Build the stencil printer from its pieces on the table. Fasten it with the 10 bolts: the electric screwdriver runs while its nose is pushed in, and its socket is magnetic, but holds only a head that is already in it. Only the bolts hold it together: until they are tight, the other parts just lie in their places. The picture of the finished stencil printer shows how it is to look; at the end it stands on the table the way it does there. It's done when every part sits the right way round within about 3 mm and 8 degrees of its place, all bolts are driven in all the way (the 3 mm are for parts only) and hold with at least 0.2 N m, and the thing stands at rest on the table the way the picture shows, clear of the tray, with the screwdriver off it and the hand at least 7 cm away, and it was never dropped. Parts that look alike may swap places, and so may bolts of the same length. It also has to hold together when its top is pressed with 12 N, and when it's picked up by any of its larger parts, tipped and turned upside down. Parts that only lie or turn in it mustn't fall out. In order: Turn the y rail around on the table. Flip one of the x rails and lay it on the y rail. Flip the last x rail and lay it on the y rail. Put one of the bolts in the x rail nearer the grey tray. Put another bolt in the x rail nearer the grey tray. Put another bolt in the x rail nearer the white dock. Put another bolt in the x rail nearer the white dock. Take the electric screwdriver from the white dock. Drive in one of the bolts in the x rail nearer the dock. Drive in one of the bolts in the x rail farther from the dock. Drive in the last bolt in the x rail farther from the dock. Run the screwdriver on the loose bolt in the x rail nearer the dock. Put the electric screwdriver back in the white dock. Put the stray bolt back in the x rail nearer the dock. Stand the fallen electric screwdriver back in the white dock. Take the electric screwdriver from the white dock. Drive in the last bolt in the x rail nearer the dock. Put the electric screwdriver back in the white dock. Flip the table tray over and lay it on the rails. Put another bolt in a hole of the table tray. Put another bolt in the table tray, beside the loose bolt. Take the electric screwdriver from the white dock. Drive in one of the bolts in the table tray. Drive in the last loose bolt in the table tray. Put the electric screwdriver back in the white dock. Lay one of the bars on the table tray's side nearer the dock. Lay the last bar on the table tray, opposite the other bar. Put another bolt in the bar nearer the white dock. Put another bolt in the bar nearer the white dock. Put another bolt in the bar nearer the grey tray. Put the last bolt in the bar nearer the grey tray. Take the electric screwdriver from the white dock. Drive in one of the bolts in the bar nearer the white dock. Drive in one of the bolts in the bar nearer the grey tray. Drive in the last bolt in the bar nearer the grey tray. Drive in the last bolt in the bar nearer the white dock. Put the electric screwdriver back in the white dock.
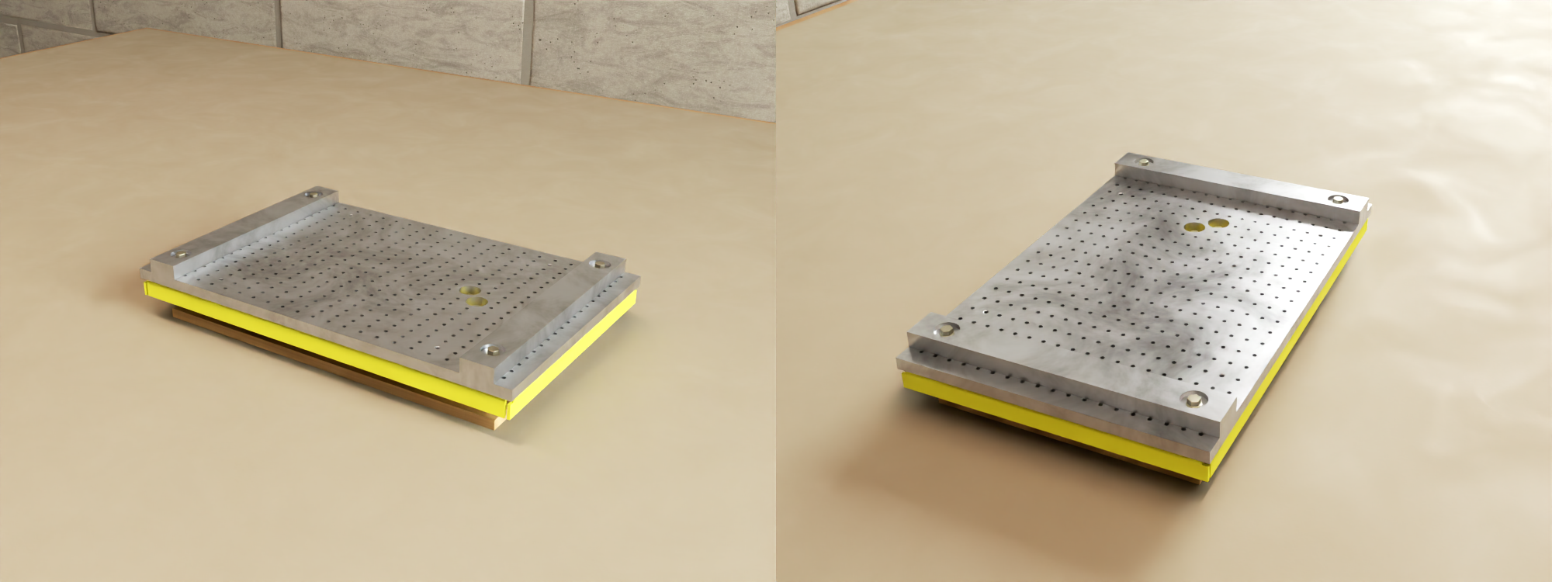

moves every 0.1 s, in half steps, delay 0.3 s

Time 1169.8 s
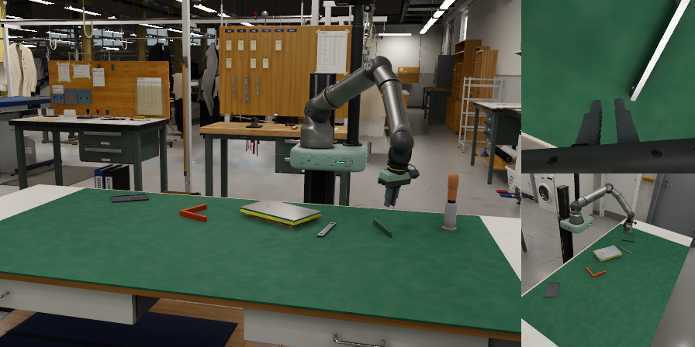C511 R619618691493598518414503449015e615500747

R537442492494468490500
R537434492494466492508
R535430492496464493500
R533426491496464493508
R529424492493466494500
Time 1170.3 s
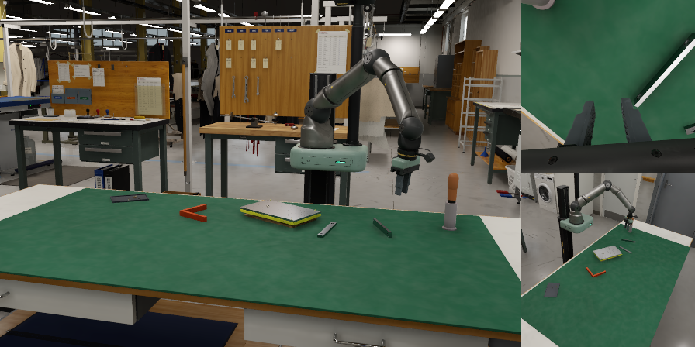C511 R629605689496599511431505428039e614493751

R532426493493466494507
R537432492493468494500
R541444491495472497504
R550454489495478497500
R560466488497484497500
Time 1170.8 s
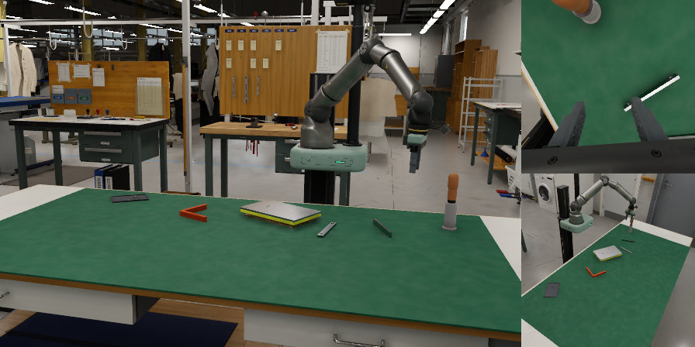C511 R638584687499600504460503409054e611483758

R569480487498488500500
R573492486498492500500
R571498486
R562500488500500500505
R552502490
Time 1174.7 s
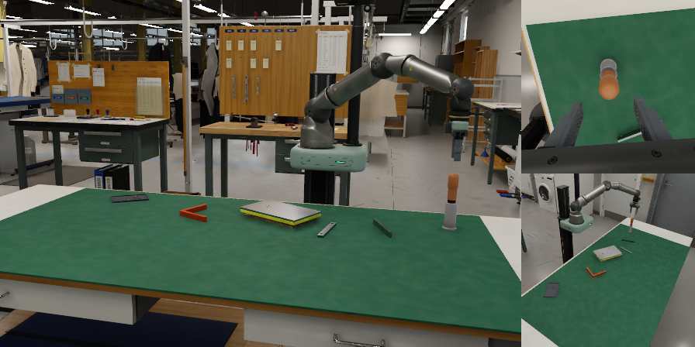C511 R669575681500600500477500403060e622496755

R498550500500500500491
R500560500
R500562500
R498558500
R498550500
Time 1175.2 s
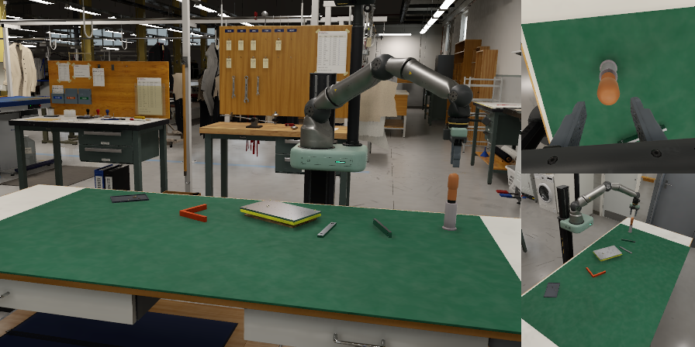C511 R669582681501600501477501403052e622498754

R500540500
R500532500
R500522500
R498514500
hold
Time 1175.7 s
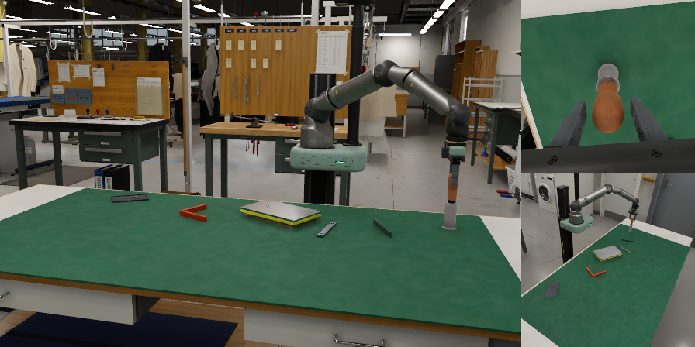C511 R669597681501600501477501403052e624504751

R500502500
hold
hold
hold
hold
hold
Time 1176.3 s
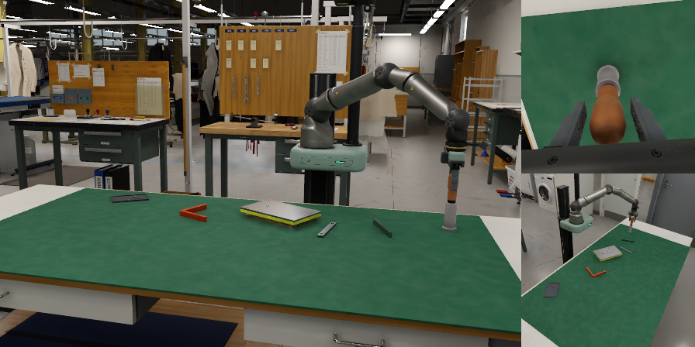C511 R669600681501600501477501403052e625506751

hold
R500500500500500500460
R500500500500500500460
R500500500500500500463
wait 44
R500496500
R500490500
R500478500
R500464498
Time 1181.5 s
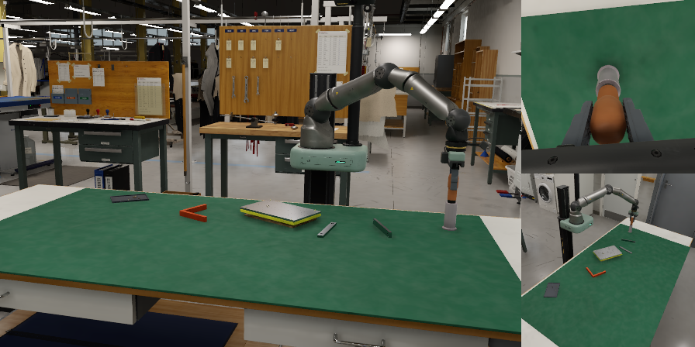C511 R669600681501600501477501403034e625506751

R502446499
R502432500
R500422502
R493420503
R482428506
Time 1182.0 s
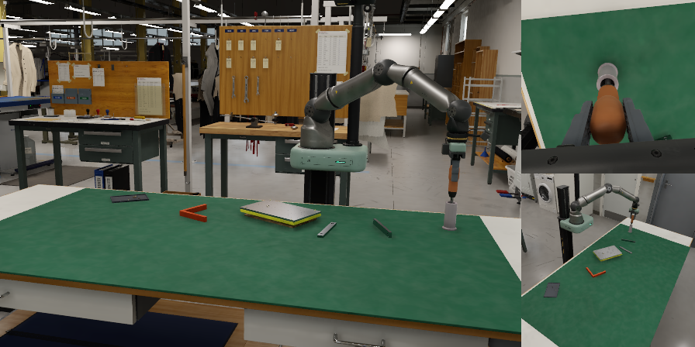C511 R669590681501600500477501403034e624502752

R465442508
R444464511
R423484513
R409500509
R403508504
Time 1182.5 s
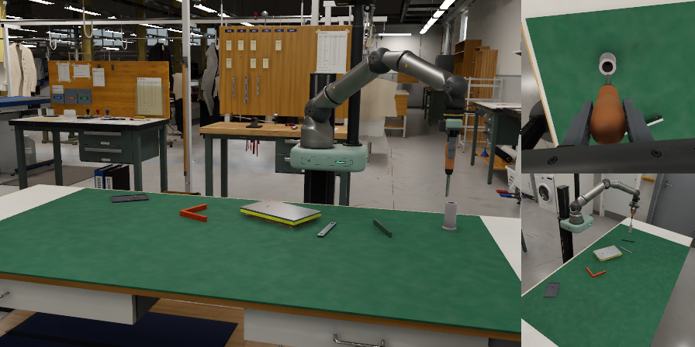C511 R663572682501600500477501403034e619492756

R401514501
R402518499
R404520498
R404522498
R402520497
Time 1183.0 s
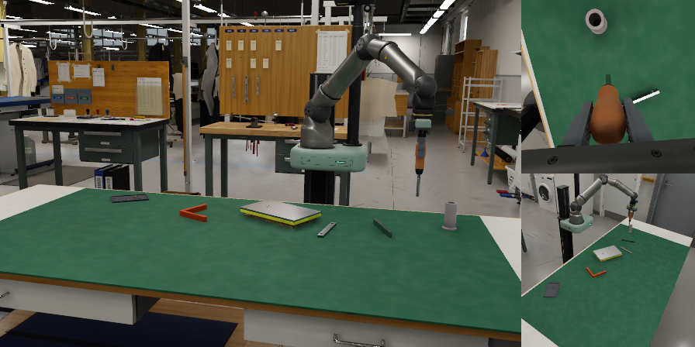C511 R637574684501600500477501403034e608479760

R402522497
R402522496
R400520497
R399520501
R403520504
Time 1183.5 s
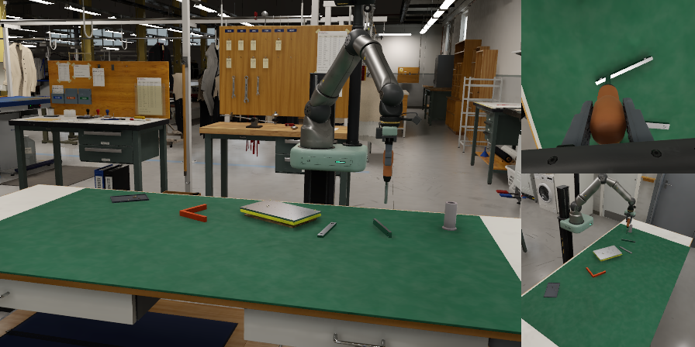C511 R610581683501600500477501403034e597474759

R402516508
R401510512
R399506519
R400504524
R402500530
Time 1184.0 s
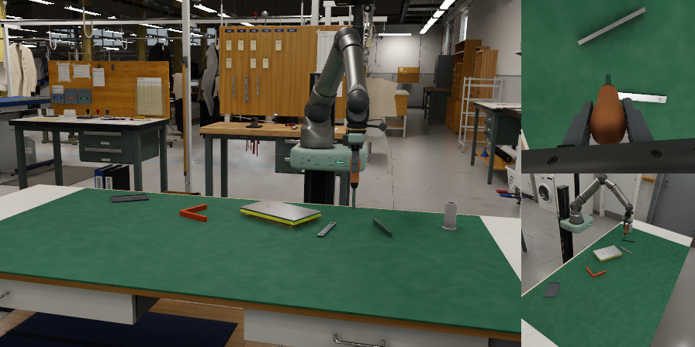C511 R582586684501600500477501403034e585473755

R405498535
R410496542
R415496548
R416496552
R414498552
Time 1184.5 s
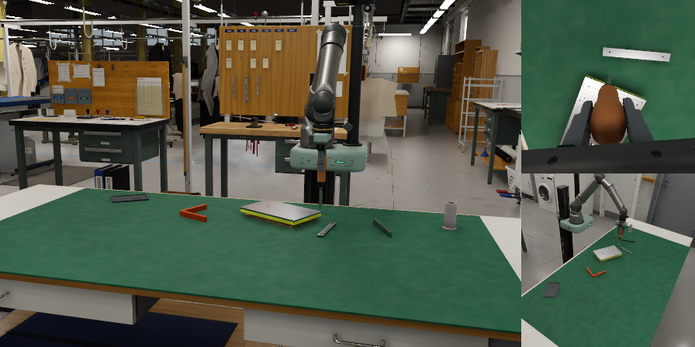C511 R555587692501600500477500403034e573469757

R414498552
R418498553
R421496547
R426496544
R433496540
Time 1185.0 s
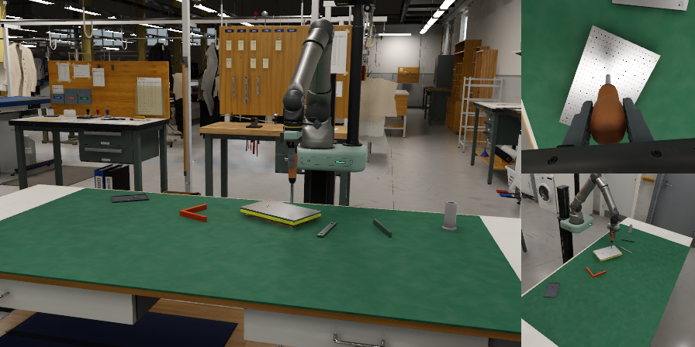C511 R531587706501600500477500403034e562465763

R445496534
R462498524
R476498515
R488498505
hold
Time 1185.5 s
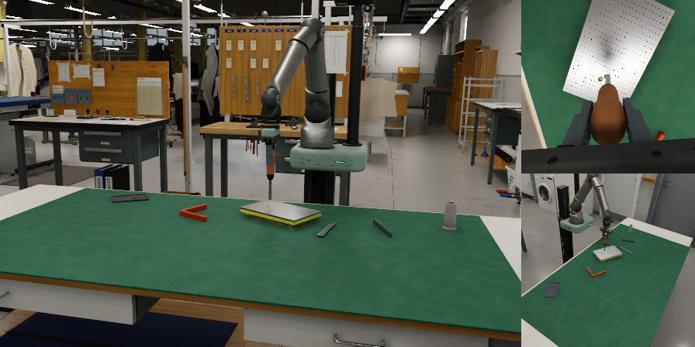C511 R512586717501600500477500403034e553464767

hold
hold
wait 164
R500502500
R502508500
R506514499
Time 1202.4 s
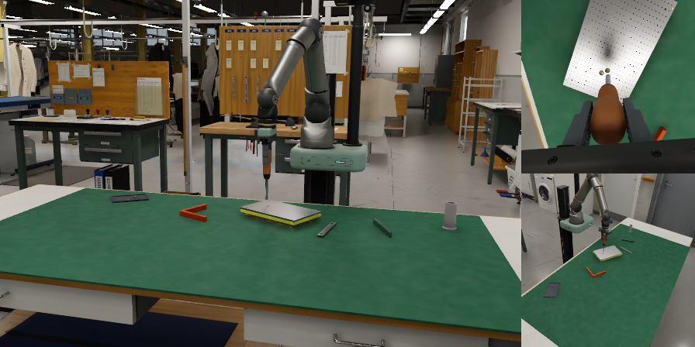C511 R510586718500600500477500403034e552464767

R511522498
R511522496
R507516496
R503508497
hold
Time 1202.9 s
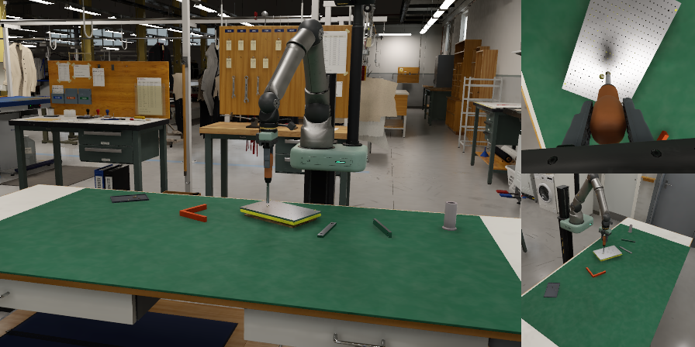C511 R512590718500600500477501403034e551465765

hold
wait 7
R500500502
R500502502
R500504502
R500504500
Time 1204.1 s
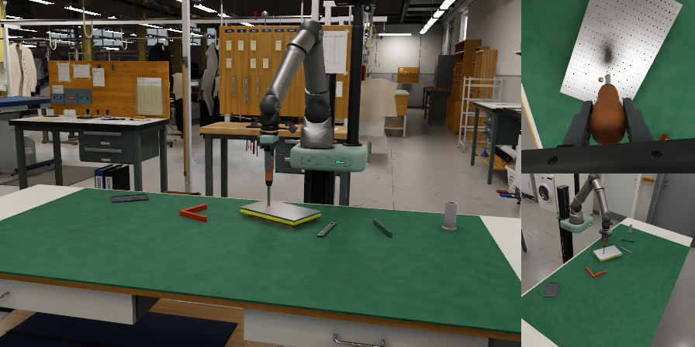C511 R512592717500600500477500403034e551466763

R500504500
R500504500
hold
hold
R500504502
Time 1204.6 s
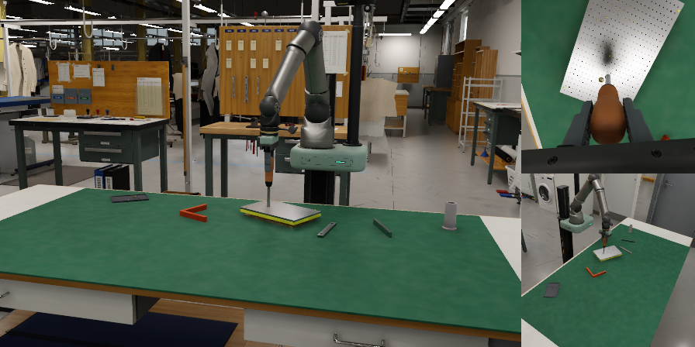C511 R512593718500600500477501403034e551467763

hold
R500504502
R499504504
hold
R497504505
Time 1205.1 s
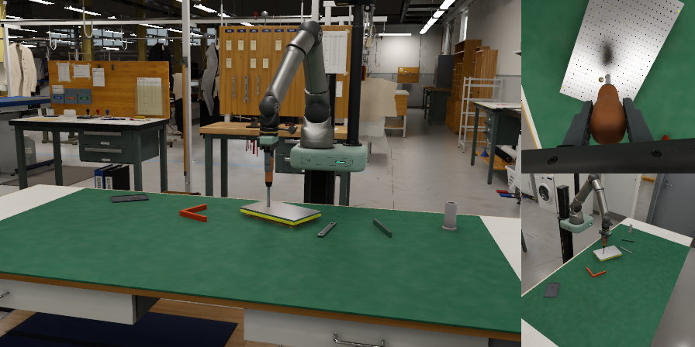C511 R512593718501600500477500403034e550467763

hold
R497504505
hold
hold
R501500502
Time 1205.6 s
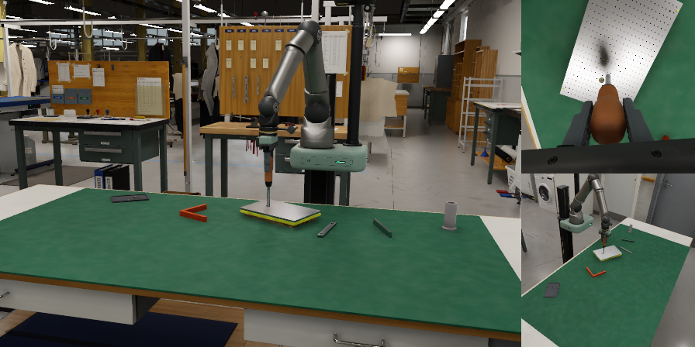C511 R512593718501600499477500403034e550466764

R502498500
R502496500
R500496498
R500494498
hold
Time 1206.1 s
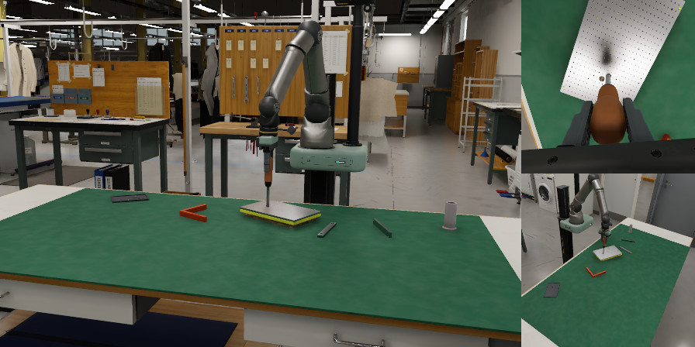C511 R512593718500600500477500403034e550466764

R502496499
hold
hold
hold
hold
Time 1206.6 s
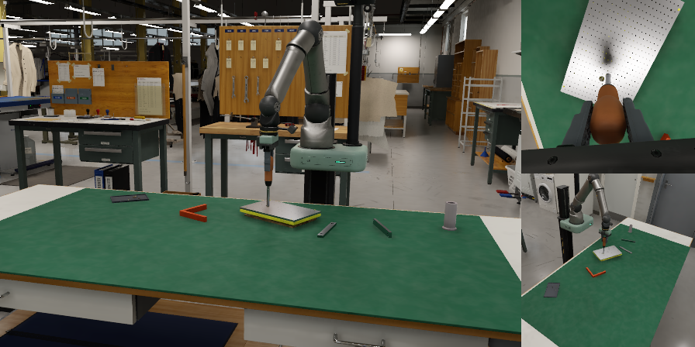C511 R512593718500600500477500403034e551466764

hold
hold
hold
hold
hold
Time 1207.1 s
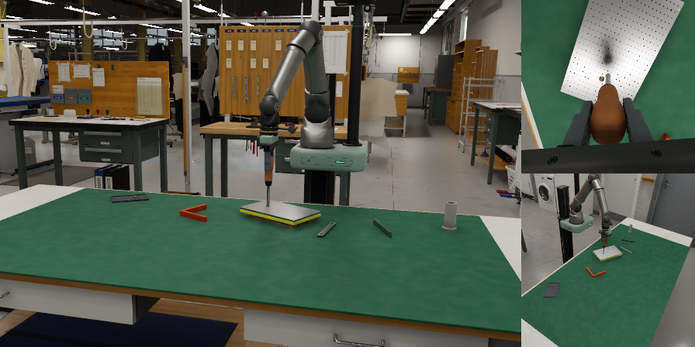C511 R512593718500600500477500403034e551466763

hold
R500500500
R500502500
R502504500
hold
R502502500
hold
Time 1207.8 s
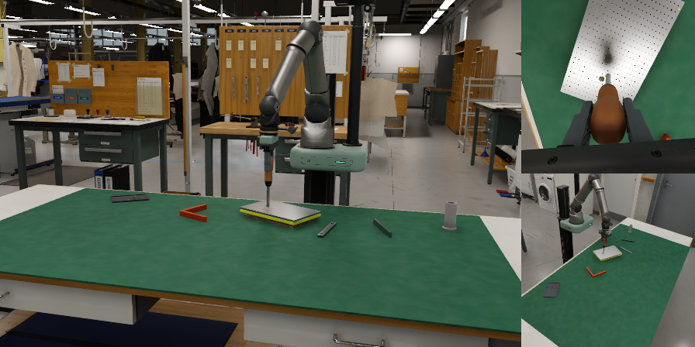C511 R512593718500600501477500403034e551466763

R500502500
R500502500
hold
R502504500
hold
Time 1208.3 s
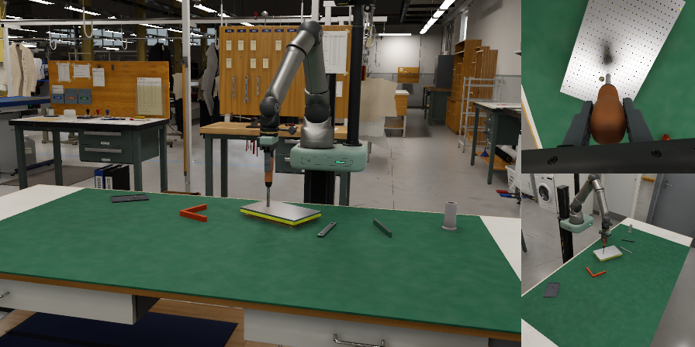C511 R512593718500600500477500403034e551467763

R502506499
R500506500
hold
R500506500
hold
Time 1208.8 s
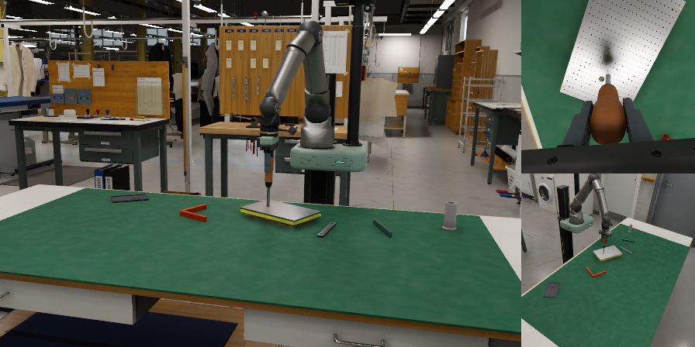C511 R512594718500600500477500403034e551467763

hold
R502506500
hold
hold
R500508500
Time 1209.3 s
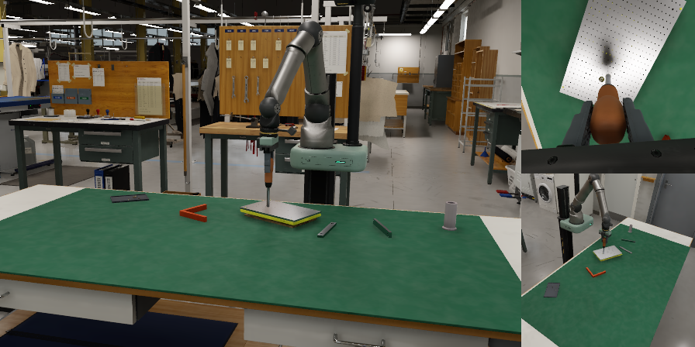C511 R512594718500600501477501403034e551467763

hold
hold
R502506499
R502508499
hold
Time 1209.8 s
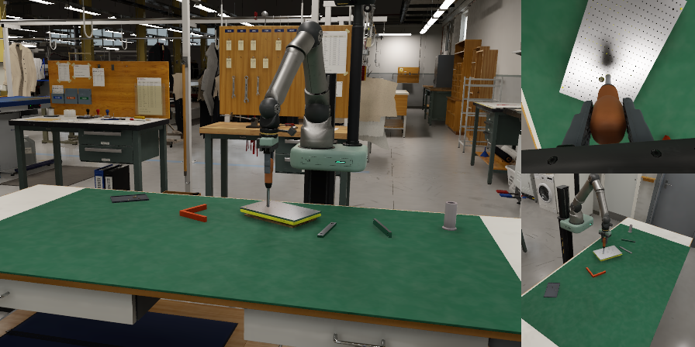C511 R512595718500600500477500403034e550467762

R502508500499500498500
hold
hold
hold
R500508498
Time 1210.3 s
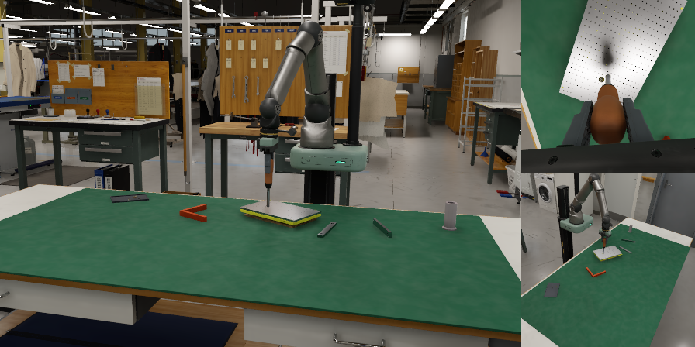C511 R512595718500600501477501403034e550467762

R500508500
hold
hold
hold
R502508499
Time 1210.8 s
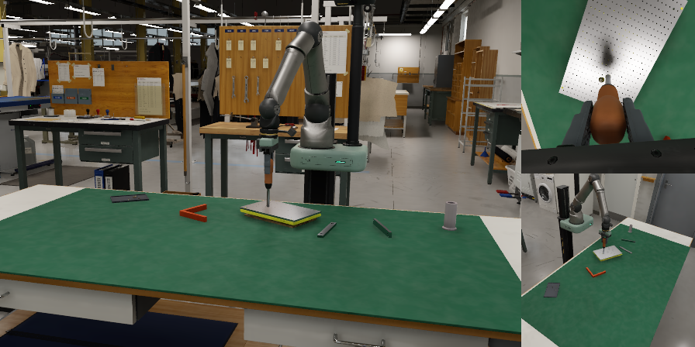C511 R512595718500600500477500403034e550467762

hold
R502508499
R502510500
hold
hold
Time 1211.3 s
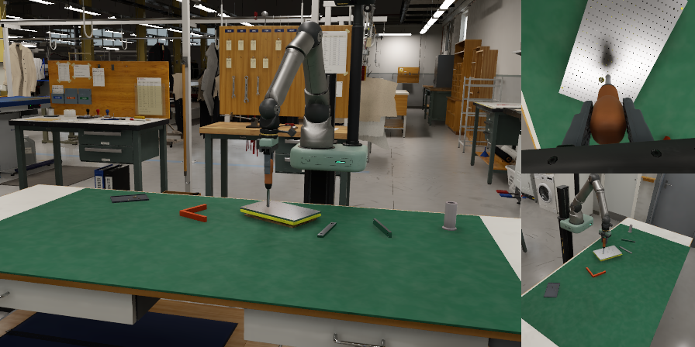C511 R512595718500600500477500403034e550467762

R502510500
R502512500
hold
hold
hold
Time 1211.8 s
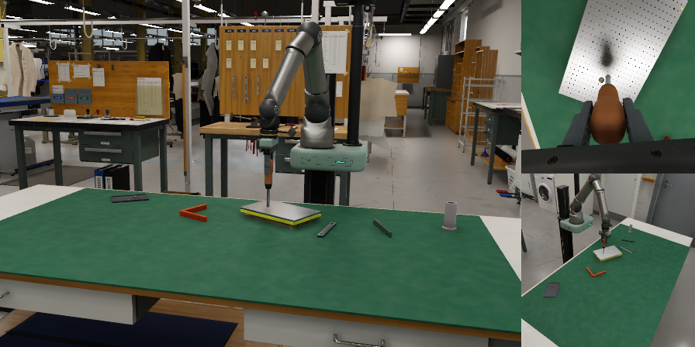C511 R512595718500600500477500403034e550467762

hold
hold
hold
hold
hold
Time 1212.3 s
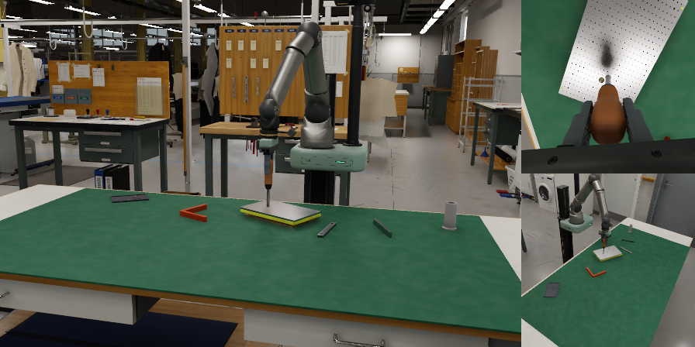C511 R512596718500600500477500403034e550468762

hold
hold
hold
hold
hold
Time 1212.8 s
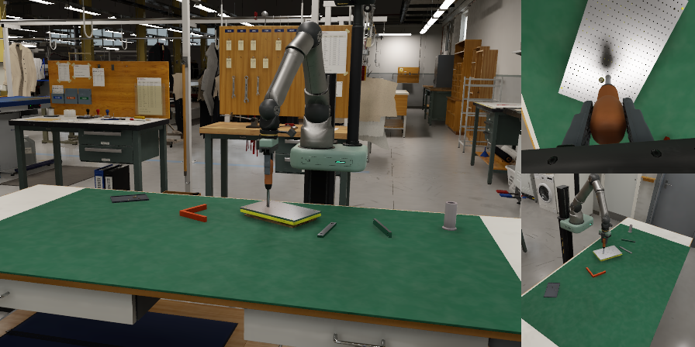C511 R512596718500600500477500403034e550468762

hold
hold
hold
hold
hold
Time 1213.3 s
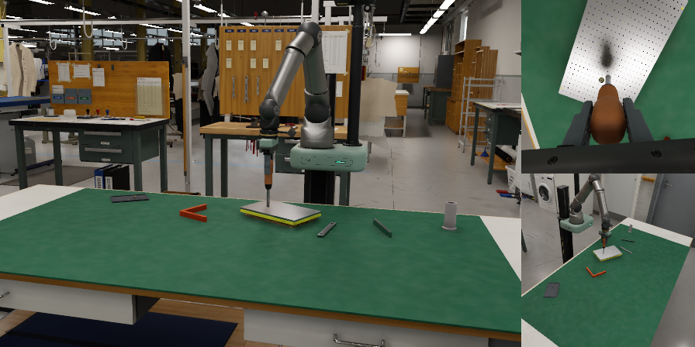C511 R512596718500600500477500403034e550468762

hold
hold
hold
hold
hold
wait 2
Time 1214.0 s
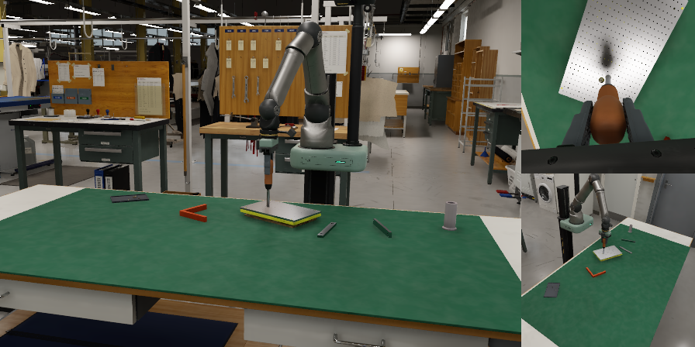C511 R512596718500600500477500403034e550468762

hold
hold
hold
hold
hold
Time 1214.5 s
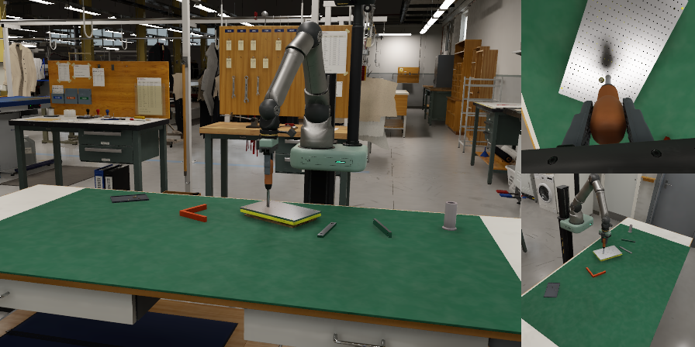C511 R512596718500600500477500403034e550468762

hold
hold
hold
hold
hold
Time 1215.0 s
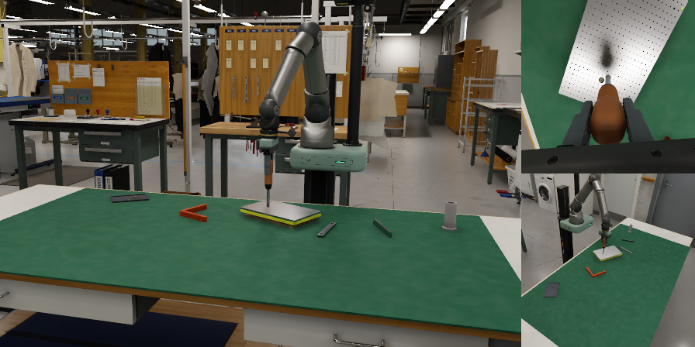C511 R512596718500600500477500403034e550468762

hold
hold
hold
hold
hold
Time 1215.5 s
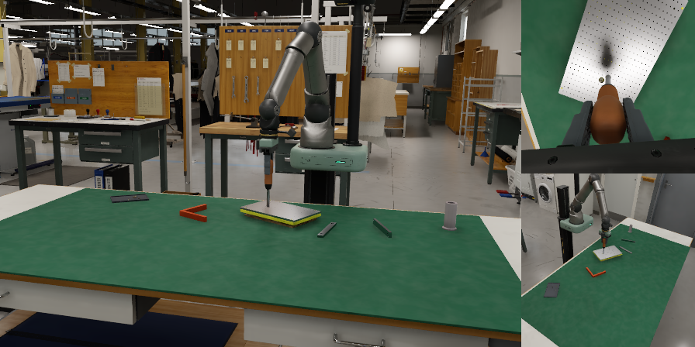C511 R512596718500600500477500403034e550468762

hold
hold
hold
hold
hold
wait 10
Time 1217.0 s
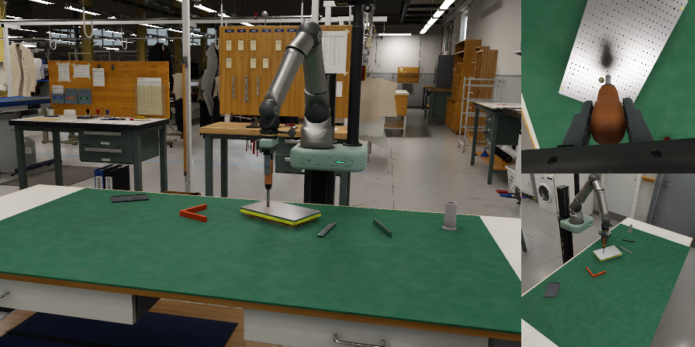C511 R512596718500600500477500403034e550468762

hold
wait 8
R498502501
hold
hold
hold
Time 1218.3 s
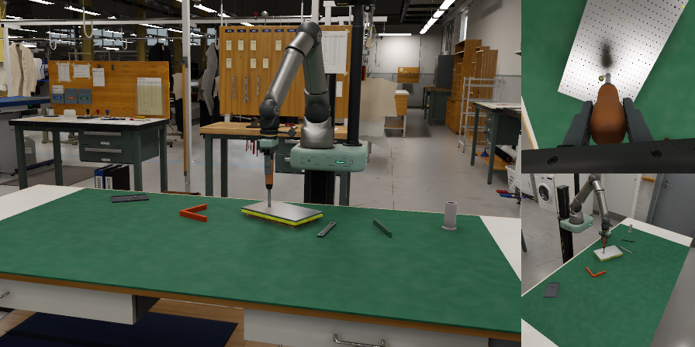C511 R512596718501600500478500403034e549468762

hold
hold
hold
hold
hold
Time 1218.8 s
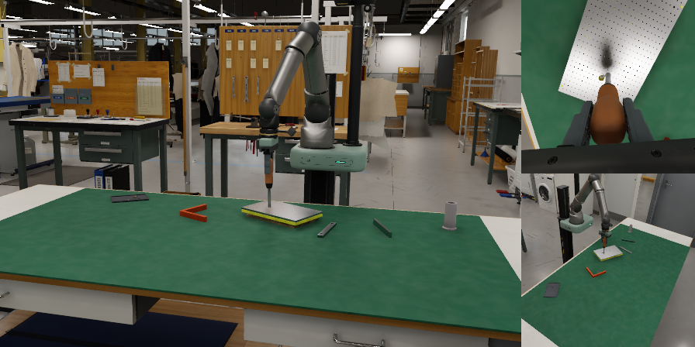C511 R512595718501600500477500403034e549467762

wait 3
R498500500
R498496500
R500488502
R500478502
R499470504
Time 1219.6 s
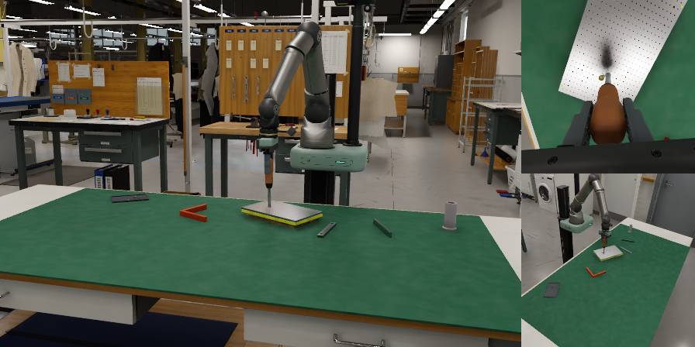C511 R512595718501600500477500403034e549467762

R497468505
R493464511
R492468519
R492480519
R492490515
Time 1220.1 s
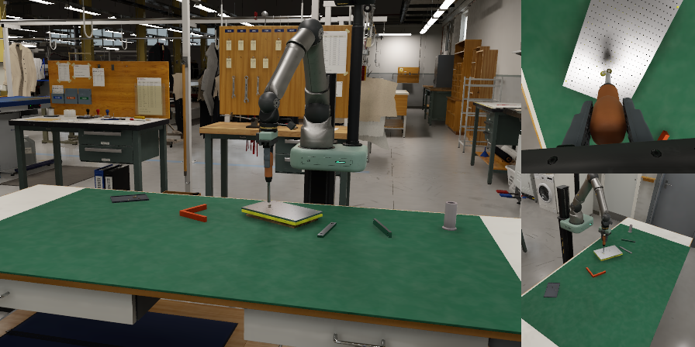C511 R511588719501600500477500403034e551465766

hold
hold
hold
R500498500
hold
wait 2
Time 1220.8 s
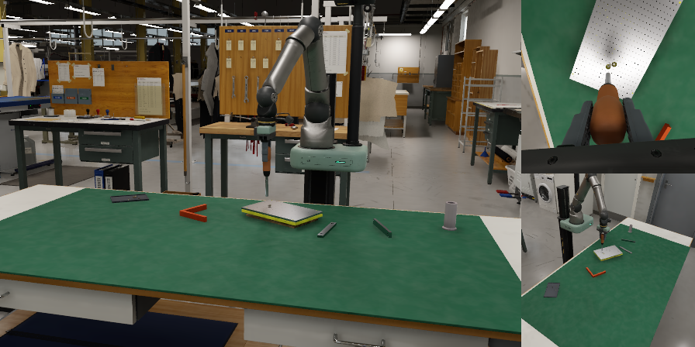C511 R509584722501600500477500403034e552462770

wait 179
R502502499
R505506495
R510512492
R513516489
R512514491
R508510494
R504504499
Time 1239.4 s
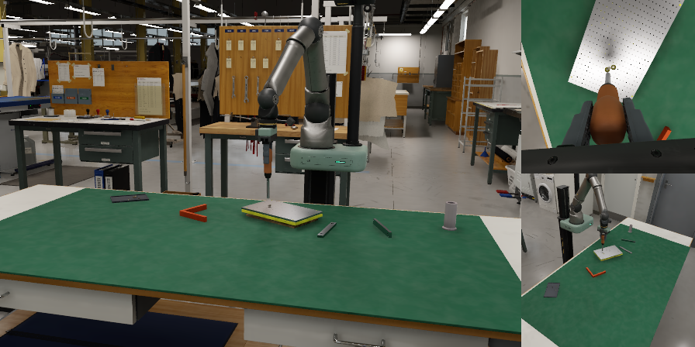C511 R511587721501600500477500403034e552463769

hold
R500498500
hold
hold
hold
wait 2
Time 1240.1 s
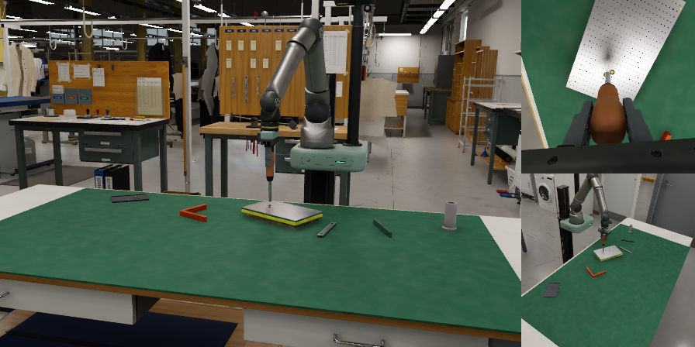C511 R513589720501600500477500403034e552464767

hold
R502500500
R502502500
R502504500
R502504500
R500502500
R500502500
R500502500
R500502500
